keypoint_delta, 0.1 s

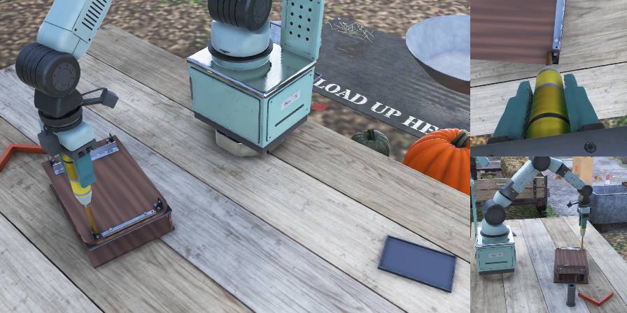R -296 628 676, 0 100 0, 75 0 -66, 36. Camera 871, -1 66 75, 100 1 0

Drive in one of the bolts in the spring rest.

R501490501525500476473500522
